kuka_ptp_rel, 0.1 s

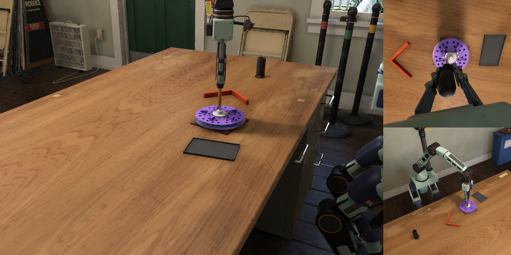R joints -25 40 1 79 0 61 0, 555 248 160, 0 0 -100, -43 90 0, 32. Torso joints 307. Base. Camera 110 1312 509, 42 -81 -42, -89 -46 1

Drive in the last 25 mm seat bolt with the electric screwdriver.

GRIP(0.0)
